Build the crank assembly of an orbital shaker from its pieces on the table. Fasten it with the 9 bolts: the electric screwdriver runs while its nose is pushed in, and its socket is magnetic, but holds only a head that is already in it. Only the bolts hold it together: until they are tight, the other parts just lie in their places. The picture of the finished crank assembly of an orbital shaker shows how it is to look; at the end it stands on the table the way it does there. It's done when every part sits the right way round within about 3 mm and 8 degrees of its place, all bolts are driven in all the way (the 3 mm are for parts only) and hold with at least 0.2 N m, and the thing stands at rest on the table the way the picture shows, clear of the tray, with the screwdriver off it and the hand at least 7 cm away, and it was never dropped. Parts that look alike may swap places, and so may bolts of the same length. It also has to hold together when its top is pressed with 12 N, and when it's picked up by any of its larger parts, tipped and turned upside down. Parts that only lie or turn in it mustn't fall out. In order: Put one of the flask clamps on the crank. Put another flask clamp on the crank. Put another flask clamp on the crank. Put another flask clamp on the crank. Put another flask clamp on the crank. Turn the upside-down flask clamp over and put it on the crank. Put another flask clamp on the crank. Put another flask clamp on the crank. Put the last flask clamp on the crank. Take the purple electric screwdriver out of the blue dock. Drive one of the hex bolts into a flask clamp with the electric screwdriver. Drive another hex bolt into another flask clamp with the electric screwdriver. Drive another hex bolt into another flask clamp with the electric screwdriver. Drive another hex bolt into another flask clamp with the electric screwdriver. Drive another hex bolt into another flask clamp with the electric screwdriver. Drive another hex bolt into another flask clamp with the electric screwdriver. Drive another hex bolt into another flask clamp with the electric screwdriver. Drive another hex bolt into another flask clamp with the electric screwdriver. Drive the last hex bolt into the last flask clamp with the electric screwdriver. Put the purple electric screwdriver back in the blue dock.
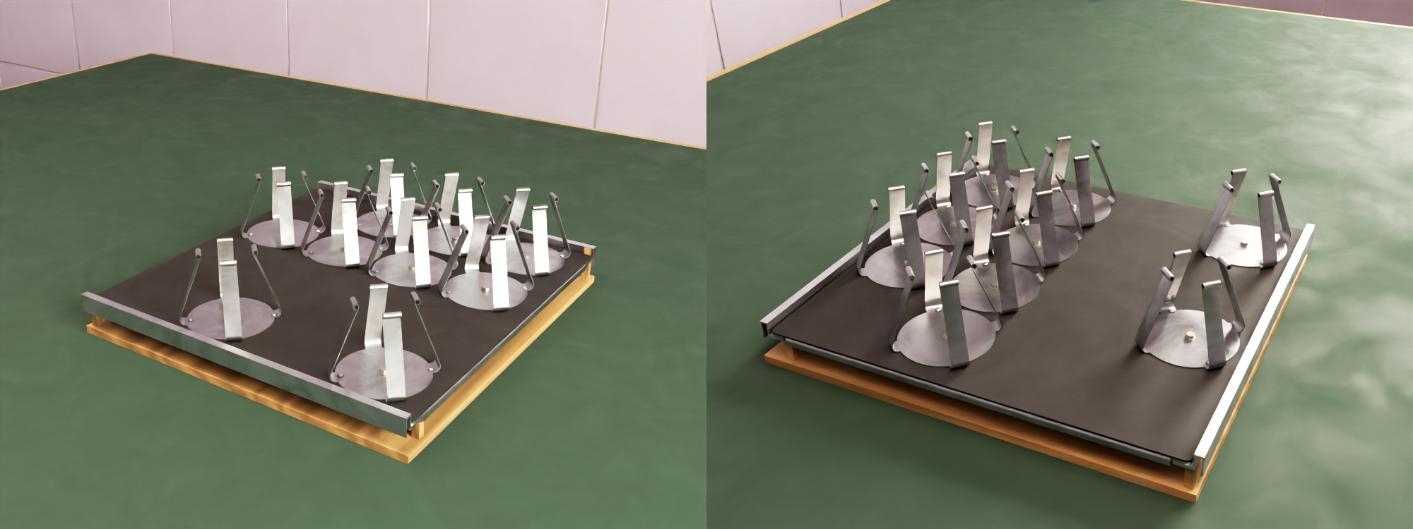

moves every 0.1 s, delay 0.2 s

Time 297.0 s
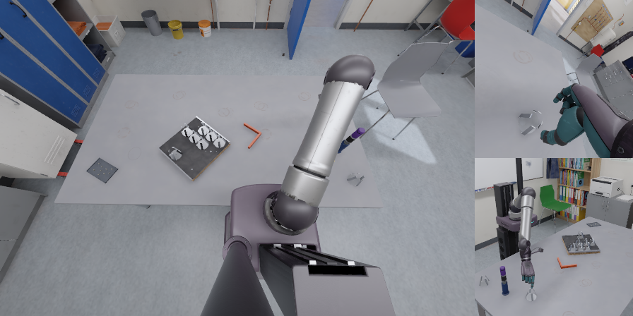C566 R629681398506600496552500585043t515507624i515587626m506544574r490540566l479539560e566567333

R496536500492500486500
R497532499495500490500
R499524499
R500517499499500497500
R500510499
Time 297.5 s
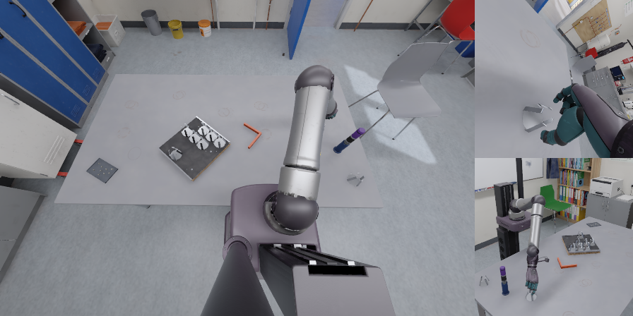C566 R629695398525596485551500586043t515507624i515587626m506544574r490540566l479539560e554581344

hold
hold
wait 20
Rt500510500i500493500
Rt500512500i500490500
Rt500512500i500490500
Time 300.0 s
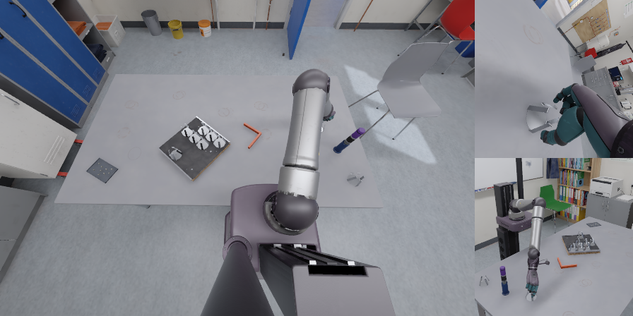C566 R629699398526595484551500586043t515507624i515587626m506544574r490540566l479539560e554585345

Rt500510500i500488500
Rt500499500i500497499
Rt501503499i501494498m500500498r500500498l500500499
R500500499t501508498i501491498m500500497r500500497l501500497
Rt501510498m500500497
